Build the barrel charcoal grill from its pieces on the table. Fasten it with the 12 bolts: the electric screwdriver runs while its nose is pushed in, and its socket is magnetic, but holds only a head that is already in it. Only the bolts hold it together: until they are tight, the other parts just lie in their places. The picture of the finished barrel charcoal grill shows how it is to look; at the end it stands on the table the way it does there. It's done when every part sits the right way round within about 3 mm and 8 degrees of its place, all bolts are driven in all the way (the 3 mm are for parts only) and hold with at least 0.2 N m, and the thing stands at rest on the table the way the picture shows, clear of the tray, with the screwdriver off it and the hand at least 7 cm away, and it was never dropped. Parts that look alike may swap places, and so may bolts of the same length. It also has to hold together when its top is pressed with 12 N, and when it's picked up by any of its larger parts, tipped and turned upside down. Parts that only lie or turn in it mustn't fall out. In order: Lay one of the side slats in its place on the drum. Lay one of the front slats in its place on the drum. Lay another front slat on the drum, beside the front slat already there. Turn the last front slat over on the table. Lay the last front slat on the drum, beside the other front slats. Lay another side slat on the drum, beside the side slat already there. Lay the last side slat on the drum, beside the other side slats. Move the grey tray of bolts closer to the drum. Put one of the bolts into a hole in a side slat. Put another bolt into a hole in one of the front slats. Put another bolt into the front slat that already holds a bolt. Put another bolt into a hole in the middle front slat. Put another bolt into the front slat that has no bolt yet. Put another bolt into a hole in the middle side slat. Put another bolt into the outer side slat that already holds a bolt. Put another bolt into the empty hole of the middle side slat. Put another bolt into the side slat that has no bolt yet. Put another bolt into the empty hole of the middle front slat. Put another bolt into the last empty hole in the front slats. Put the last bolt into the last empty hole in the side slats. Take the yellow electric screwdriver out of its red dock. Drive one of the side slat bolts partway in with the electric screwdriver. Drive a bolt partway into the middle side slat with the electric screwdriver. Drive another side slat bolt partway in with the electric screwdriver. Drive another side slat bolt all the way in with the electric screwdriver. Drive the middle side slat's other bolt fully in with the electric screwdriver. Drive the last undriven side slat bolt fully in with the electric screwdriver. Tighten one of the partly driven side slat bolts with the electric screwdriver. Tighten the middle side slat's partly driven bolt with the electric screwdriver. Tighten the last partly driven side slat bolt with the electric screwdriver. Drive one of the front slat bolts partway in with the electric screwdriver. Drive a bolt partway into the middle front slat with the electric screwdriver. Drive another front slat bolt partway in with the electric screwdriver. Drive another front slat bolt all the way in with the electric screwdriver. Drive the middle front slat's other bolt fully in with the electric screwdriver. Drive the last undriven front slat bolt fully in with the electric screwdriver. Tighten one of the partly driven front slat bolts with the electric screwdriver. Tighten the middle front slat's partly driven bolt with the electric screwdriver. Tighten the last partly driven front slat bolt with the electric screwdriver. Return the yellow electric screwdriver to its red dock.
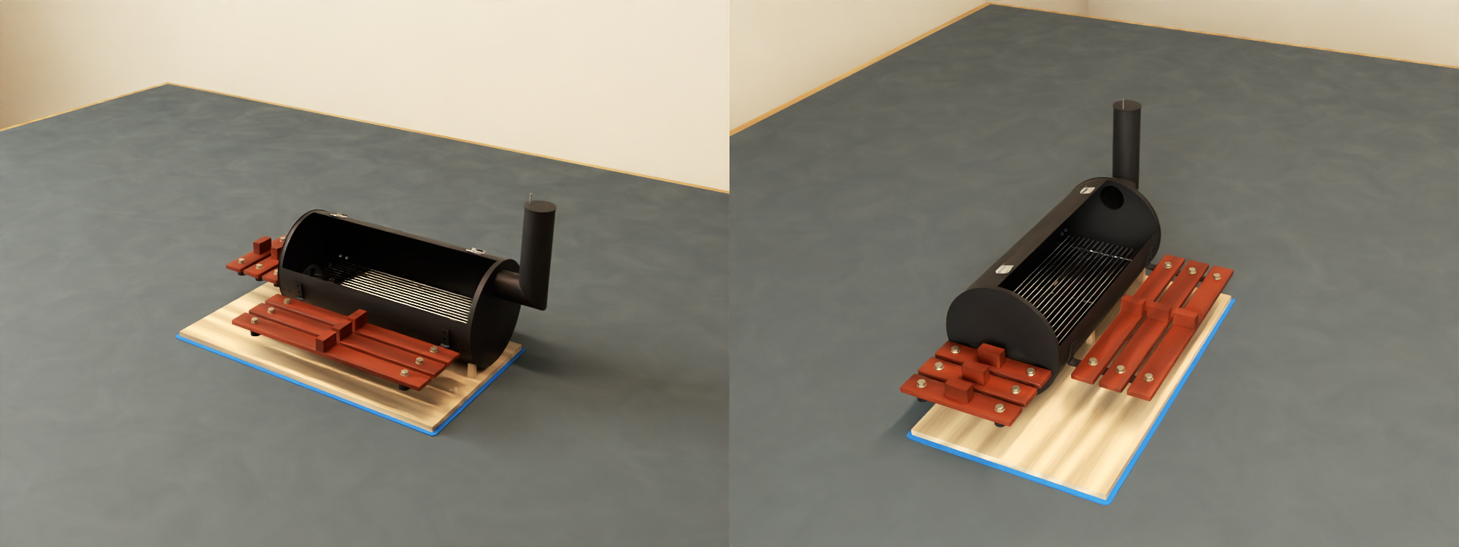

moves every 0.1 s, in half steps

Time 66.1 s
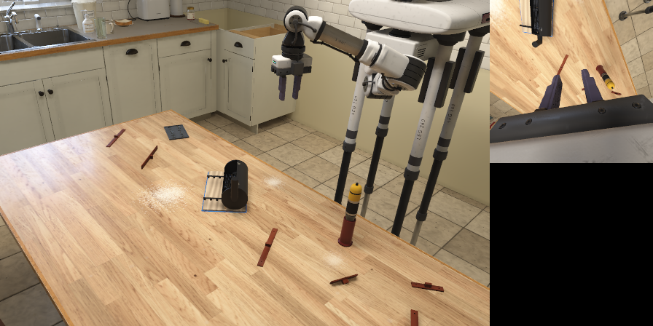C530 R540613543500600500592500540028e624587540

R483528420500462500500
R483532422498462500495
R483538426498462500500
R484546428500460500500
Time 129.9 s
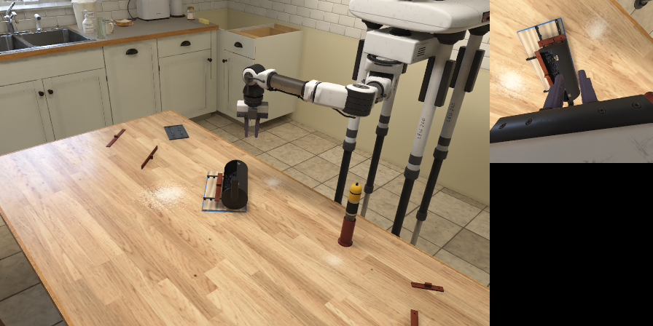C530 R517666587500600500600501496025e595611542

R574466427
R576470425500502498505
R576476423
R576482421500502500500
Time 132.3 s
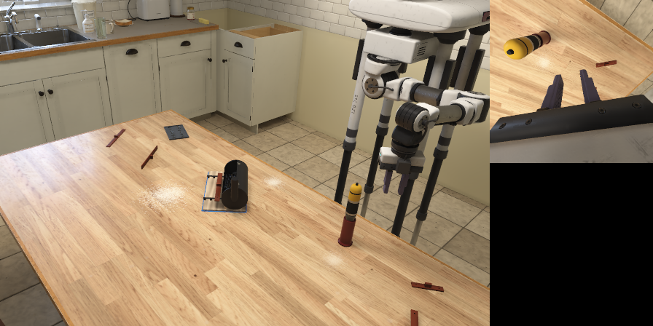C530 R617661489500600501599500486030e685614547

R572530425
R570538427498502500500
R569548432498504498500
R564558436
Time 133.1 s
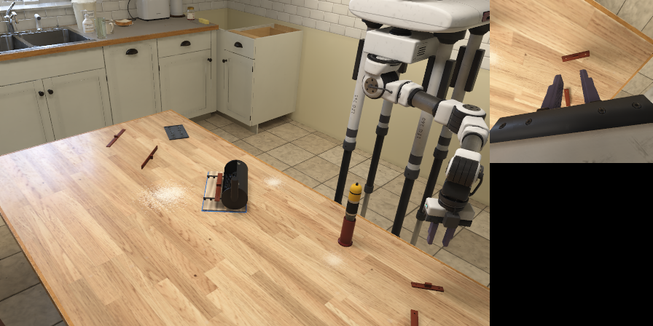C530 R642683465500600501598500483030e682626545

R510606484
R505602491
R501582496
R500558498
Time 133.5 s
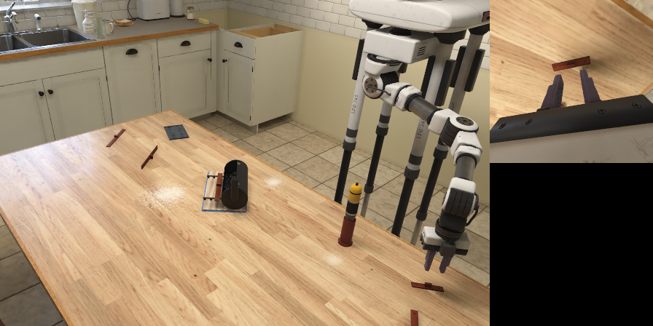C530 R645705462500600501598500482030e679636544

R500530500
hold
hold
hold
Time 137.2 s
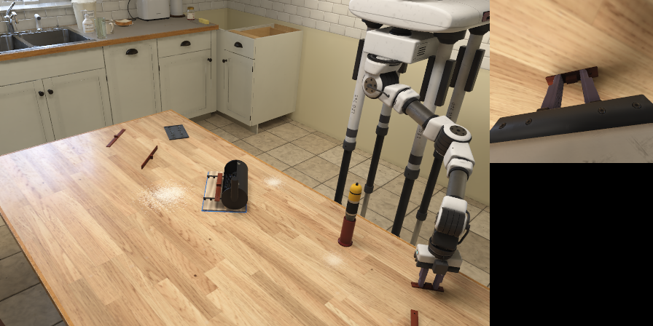C530 R644721462500600500598500481030e676643544

hold
R500498500500500500492
hold
R500500500
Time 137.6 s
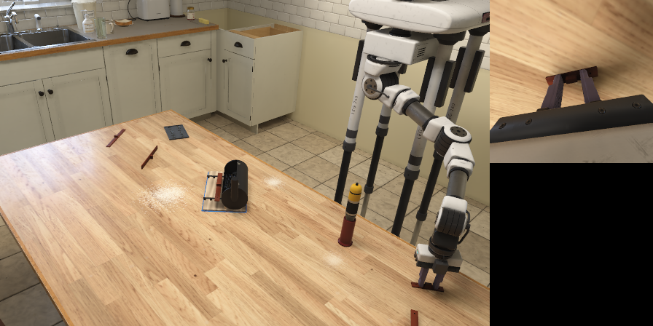C530 R644721462500600500598500481026e677644544

hold
R500500500500500500492
R500500500
R500500500500500500493
hold
R500500500500500500493
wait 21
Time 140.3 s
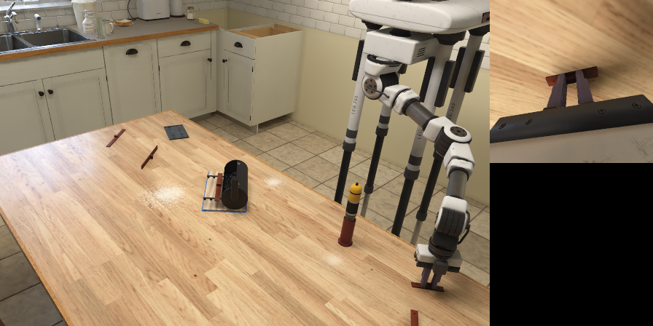C530 R644721462500600500598500481017e677644544

R500492500
R500478500
R500450500
R498418500
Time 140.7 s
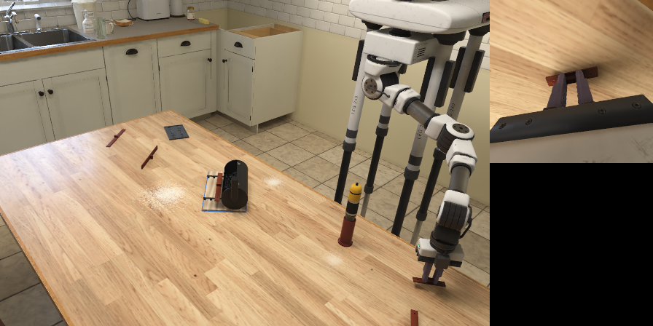C530 R644713462500600500598500481017e678641544

R498398502
R497392507500498500500
R490392512
R484392516
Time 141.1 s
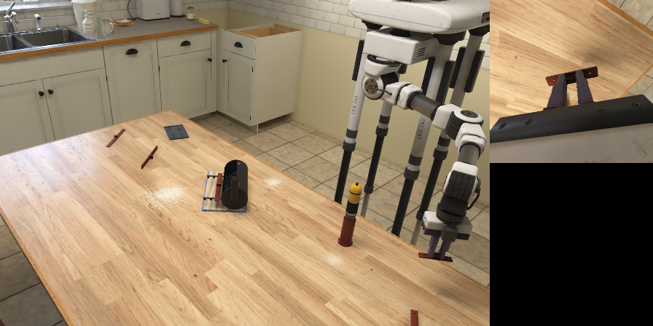C530 R642690464500600499598500482017e682630545

R475396524
R467402535502498500500
R456412547e511464507
R447424556500498500500
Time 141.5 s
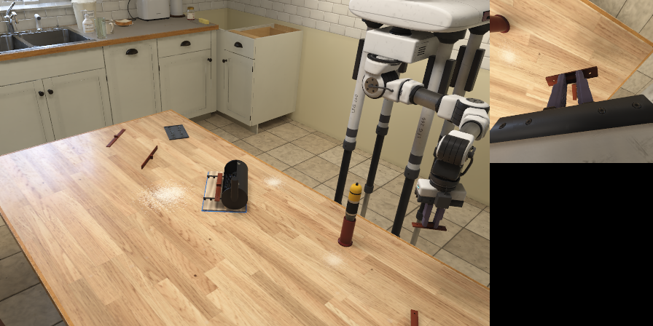C530 R634670472500600500599500483017e685620546

R438438563500496500500
R433450570
R428456575
R426464577502498502500
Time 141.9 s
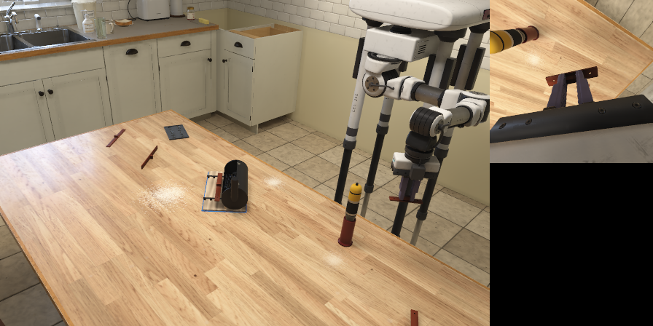C530 R620659487501600499599499485017e686615547

R426470577502496502500
R426476577
R424480579
R422484580500498500500
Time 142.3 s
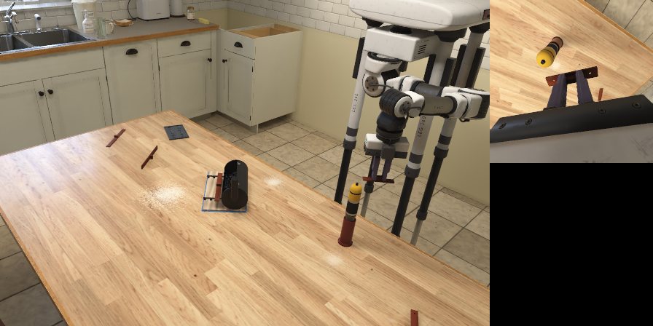C530 R604654503500600500599500487017e683611546

R422488580
R424490579502498502500
R424490579502498502500
R424492579
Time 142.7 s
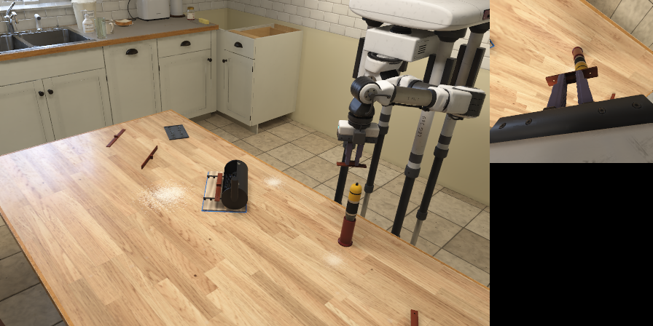C530 R588652520500600500599500488017e676608542

R422494580500498500500
R422498580500496500500
R422498580
R424498577
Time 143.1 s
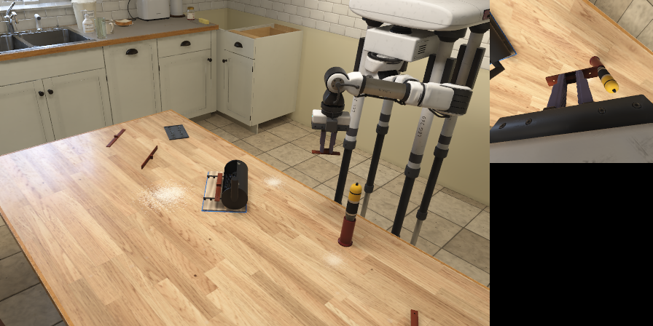C530 R573652535501600499600499490017e662605537

R424500577502498502500
R424502579
R424502579500498500500
R426504577500498500500
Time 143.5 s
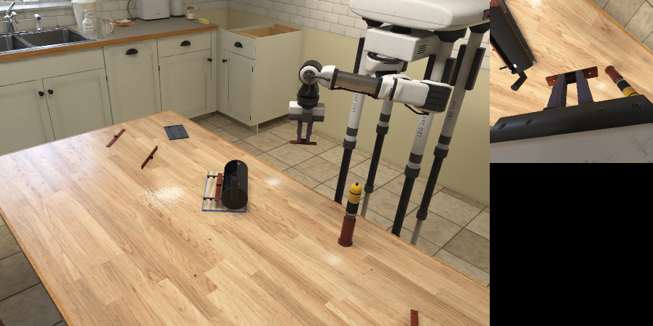C530 R555652554501600500600499492017e645602534

R424508577
R422510578500498502500
R422512578500496500500
R424514579
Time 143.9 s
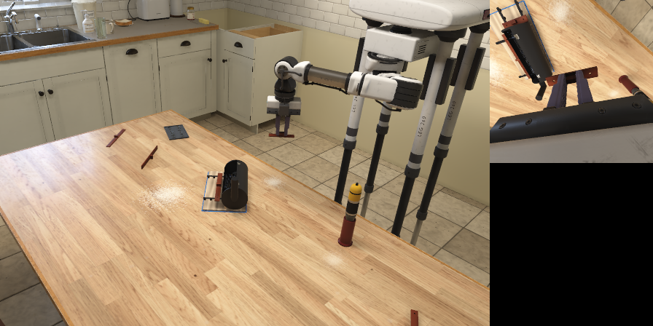C530 R538654570501600500600499494017e624601535

R424518579500498502500
R424520577500498502500
R426526577500498502500
R426532577500498502500
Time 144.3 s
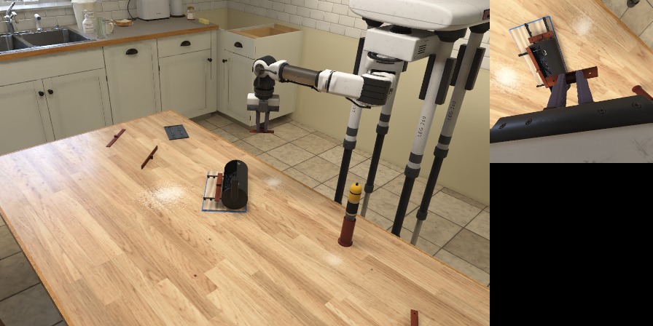C530 R524658585501600500600499495017e602601541

R428540575500498502500
R433550570500498500500
R440564563500498500500
R449576554500496502500
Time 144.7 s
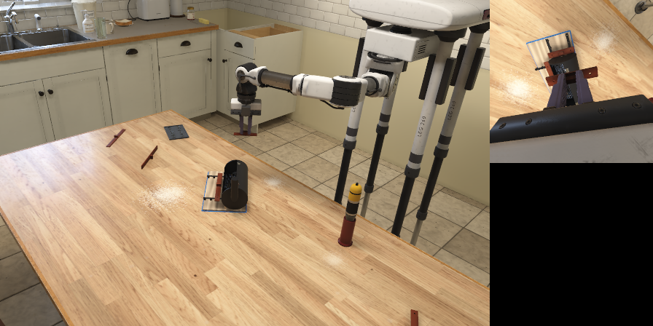C530 R508671601501600500600499497017e584606550

R460588542
R472600530
R482606519
R489606510
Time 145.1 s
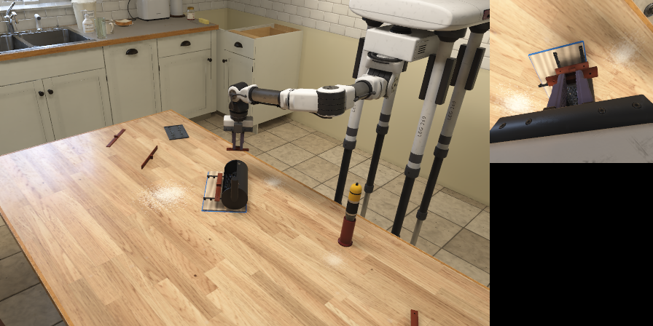C530 R503689607500600500600500498017e575617555

R494588503
R498564500
R500534498
R502512500
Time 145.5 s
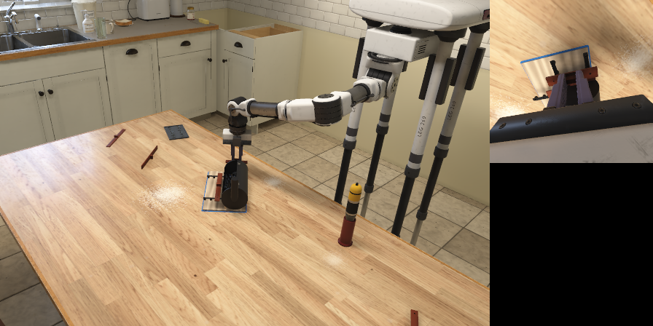C530 R502704607500600500600500498017e574624557

hold
hold
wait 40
R500502500
R500512500
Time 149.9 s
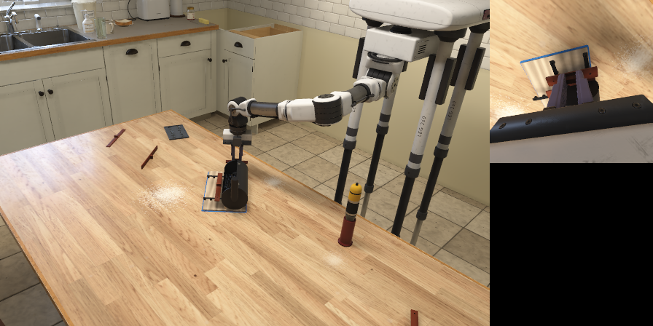C530 R502704607500600500600500498017e574624556

R498522498
R498524498
R500522500
R502516502
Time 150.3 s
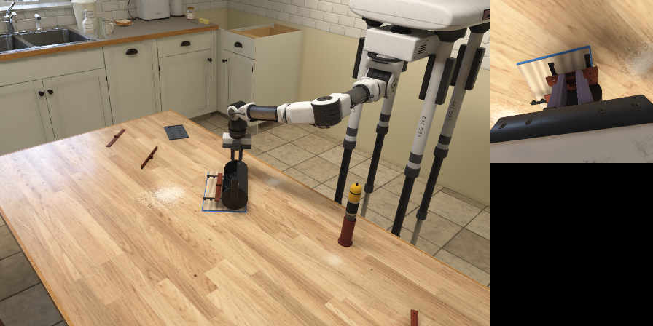C530 R502709607500600500600500498017e574627557

R500512500
R500508500
R500506500
hold
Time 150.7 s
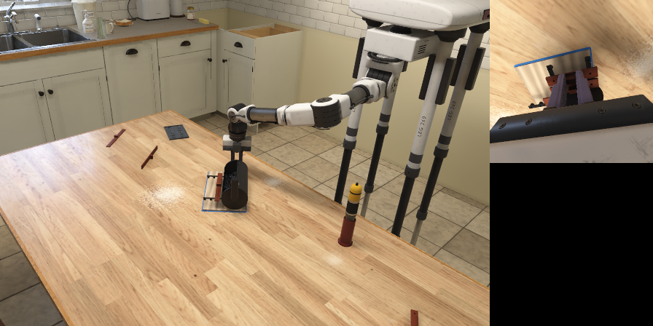C530 R502710607500600500600500498017e574628557

hold
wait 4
R500502500502500500514
R500502500502500500508
hold
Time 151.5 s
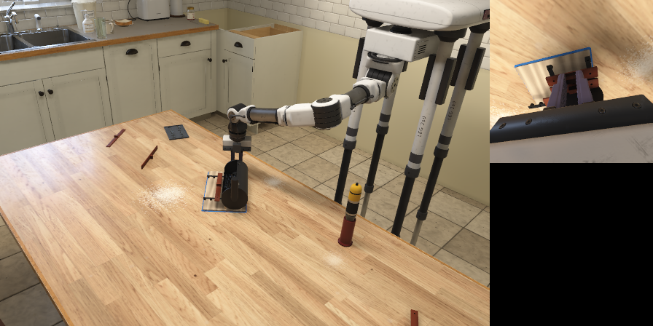C530 R502710607500600501600500498021e574628557

hold
hold
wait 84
R500494500
R500470500
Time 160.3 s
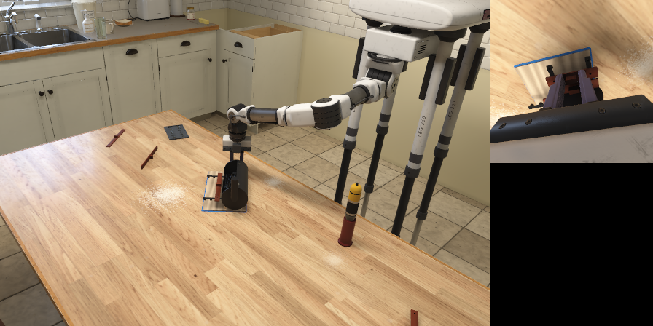C530 R502710607500600501600500498025e574628557

R500440500
R500414500
R500402500
R500398500
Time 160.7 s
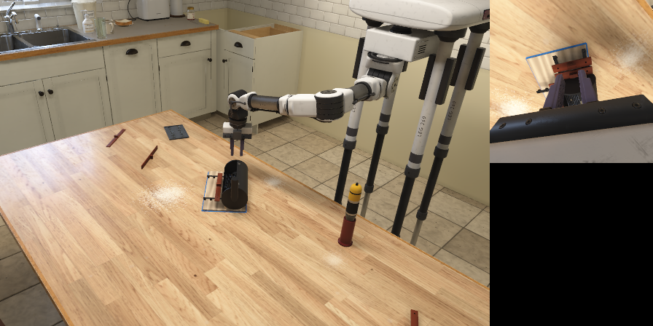C530 R502694607500600501600500499025e575619555

R500406500
R500430500
R500456500
R500480500
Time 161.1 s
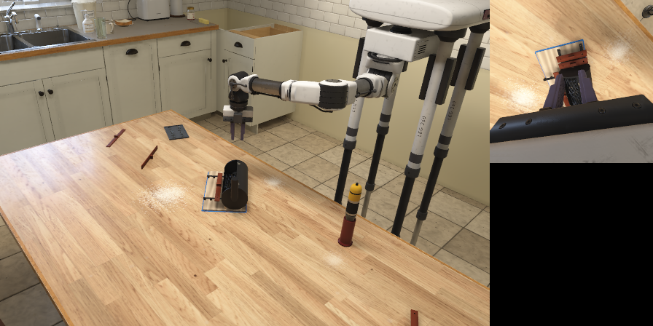C530 R502678607500600501600500498025e576611555

hold
hold
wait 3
B500503500
B501507500
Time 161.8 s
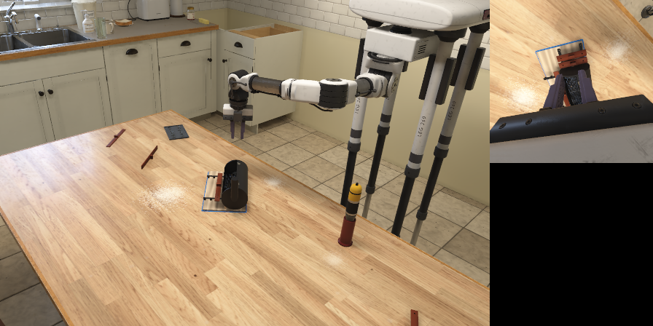C530 R502678607500600501600500498025e576611555

B502511500
B502514500
B502518500
B503521500
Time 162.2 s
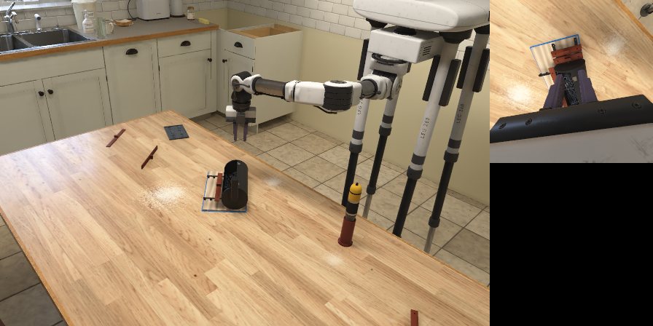C530 R506678602500600501600500498025e579611550

B504525501
B504528501
B504531500
B505533500
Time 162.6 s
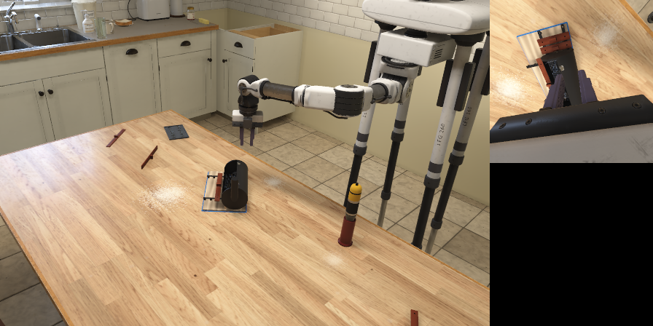C530 R512678592500600501600500499025e586611540

B505536500
B505538501
B505540501
B506542501
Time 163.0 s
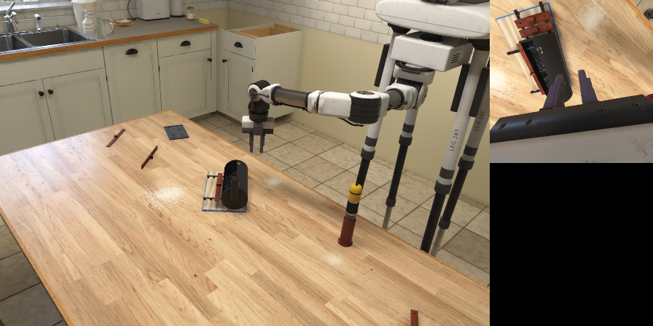C530 R520678580500600501600500499025e595611527

B506543500
B506544500
B506545500
B507546501
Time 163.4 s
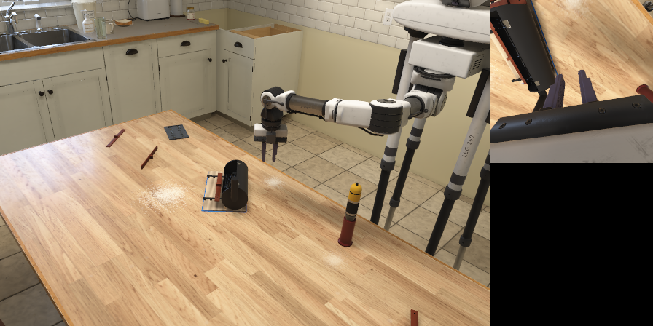C530 R532678562500600501600500499025e606611511

B507546501
B506545501
B506545500
B506544500
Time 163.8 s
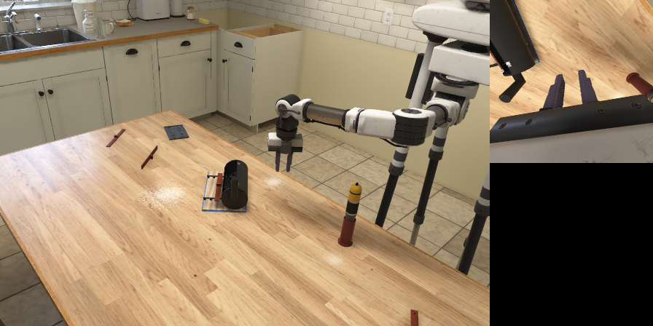C530 R543678546500600501600500499025e617611494

B506543500
B506542501
B506540501
B505538501
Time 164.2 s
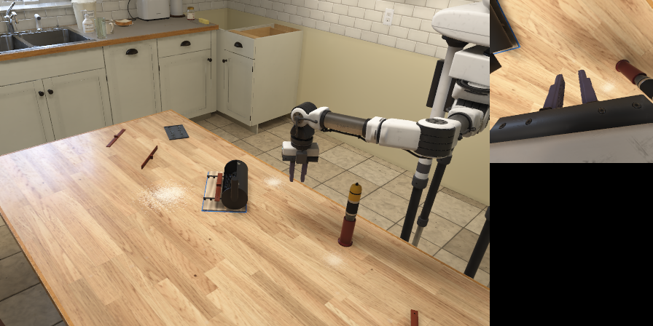C530 R553678530500600501600500499025e627611479

B505536500
B505534500
B505531500
B504528501
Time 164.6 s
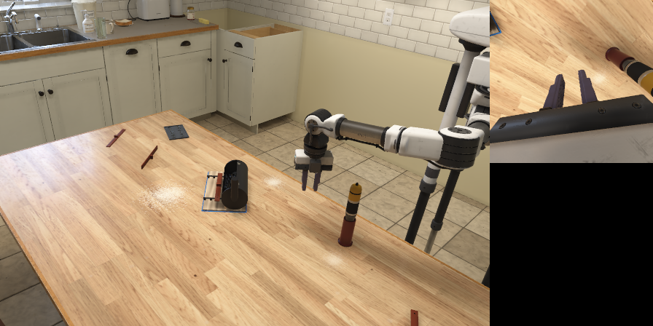C530 R562678518500600501600500499025e636611467

B503524500
B503521500
B502518500
B502515501
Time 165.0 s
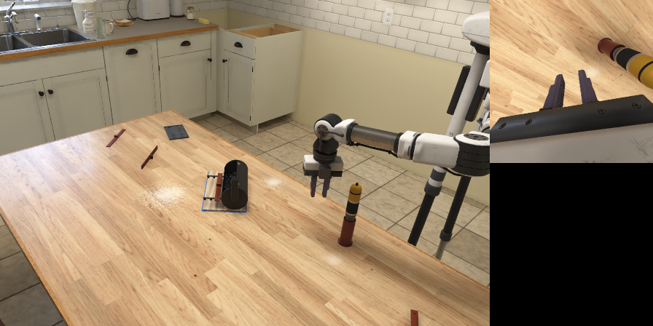C530 R567678510500600501600500499025e641611459

B501511500
B501507500
hold
hold
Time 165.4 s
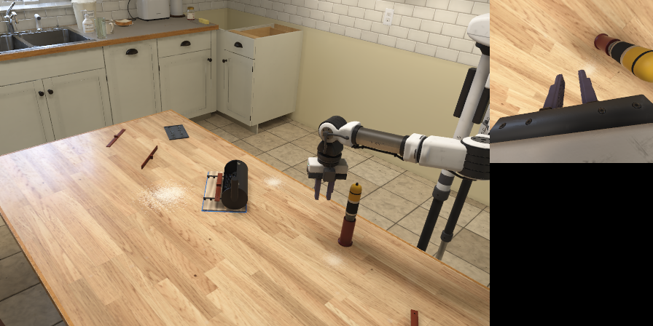C530 R569678507500600501600500499025e643611456

hold
hold
hold
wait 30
R500498500
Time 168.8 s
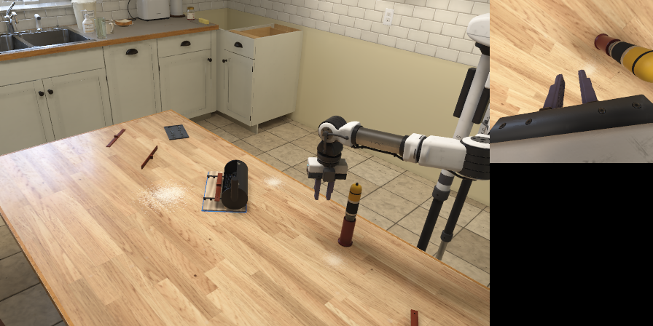C530 R569678507500600501600500499025e643611456

R500486500
R502478498502496500500
R509480491504484499500
R516488484508470501500
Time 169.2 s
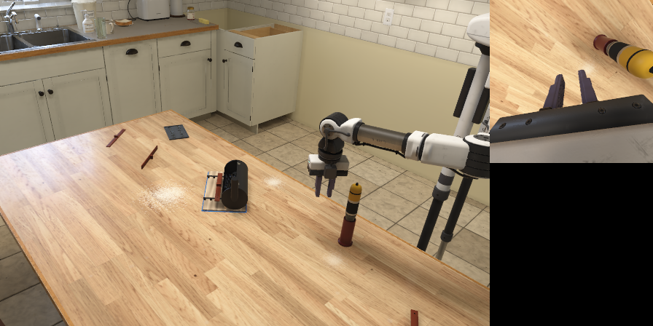C530 R569674506500600502600500504025e644609455

R519494477510464503500
R521498475512462502500
R521498475512462502500
R522500473510464503500
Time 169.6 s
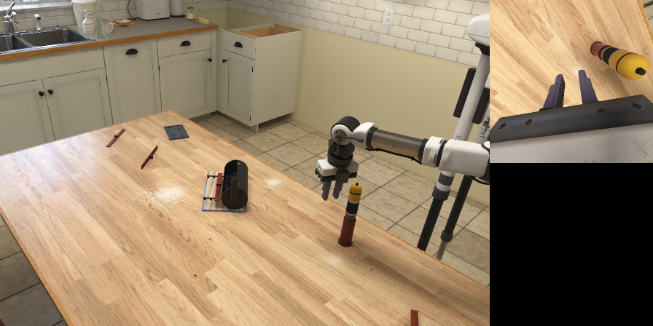C530 R574673501496599510595500532025e653610449

R524500472511464505500
R526500470511462505500
R526498468511462505500
R526498468509464507505
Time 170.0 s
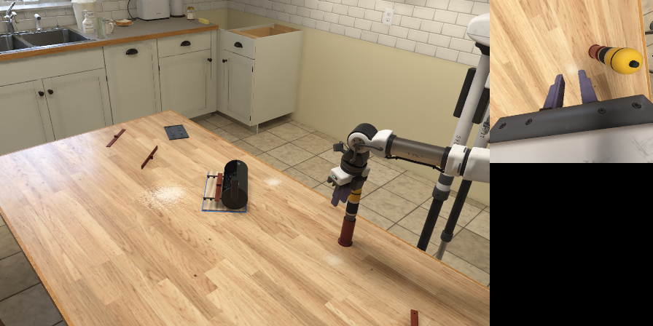C530 R579673495489598516583500556025e664611442

R528500468509464507500
R528500468509464507503
R528500468507464509500
R528502468507464509500
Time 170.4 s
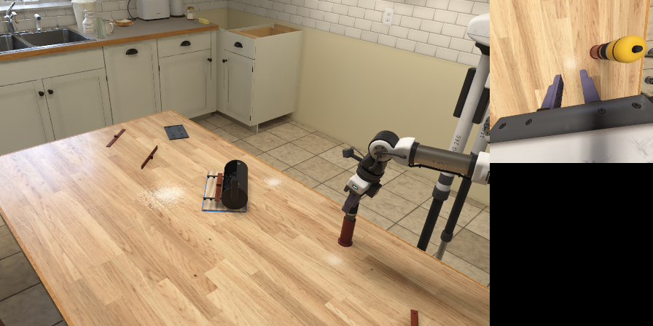C530 R584673489481596518567500574030e678612437

R527502466507464509500
R529502466505462509500
R529502466505462509500
R529502466505464509503
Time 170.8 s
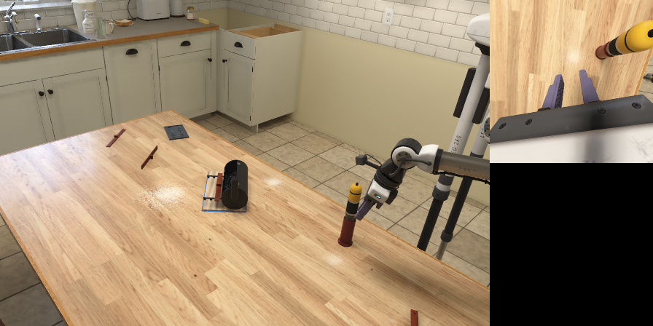C530 R591674481468594514541500591028e692612434

R529502466503464510500
R529502466503464510500
R529502466502464512500
R529504466502462512504
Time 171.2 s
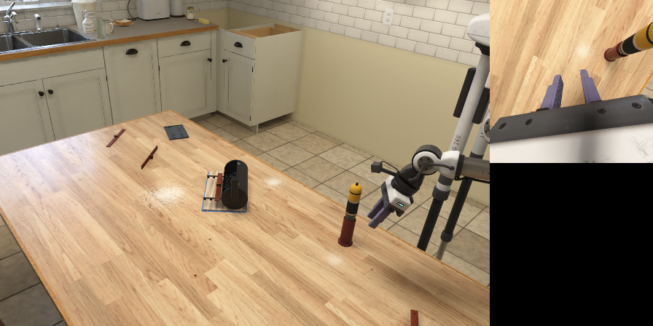C530 R598674474457590506515500599031e705613434

R530504467502462512500
R530504467499464510500
R529506466499464510500e547520503
R529506466499464510500
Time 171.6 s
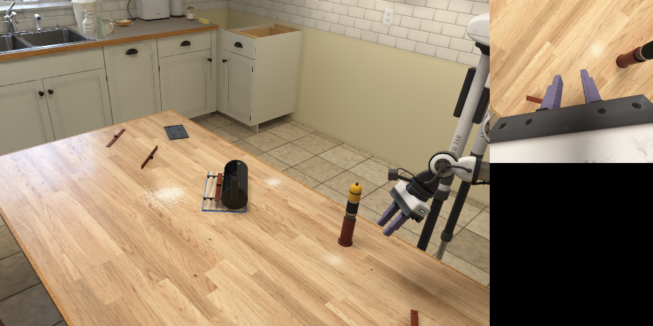C530 R603675467451587495491500600032e716615434

R529508466497462510500
R527510466495462511504
R527510466495464511500
R528512468495464511500
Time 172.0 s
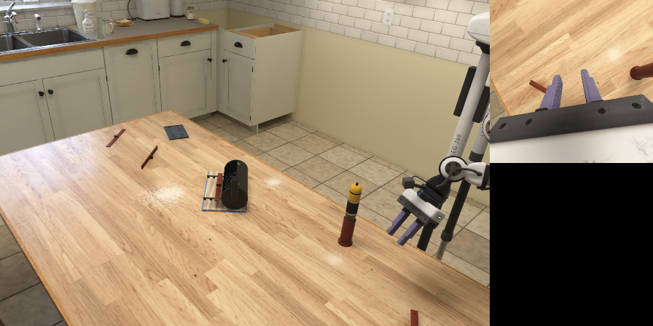C530 R610677459447582478461500592036e724621436

R528512468493462511500
R526514470493462509500
R526516470493464509500
R526518470493464509500e500528502
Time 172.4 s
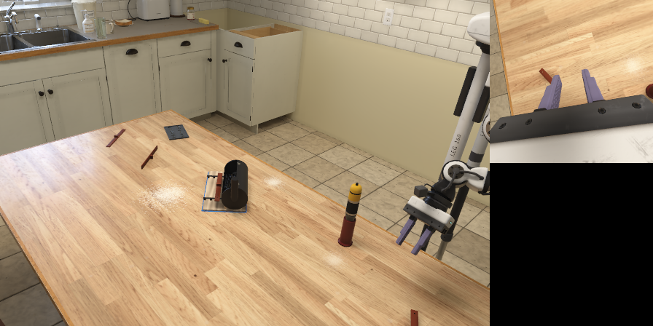C530 R615679453449577462440500580036e727628437

R526522468493462507503
R524526470491462505500
R522530471491464505500
R522542473491464507500
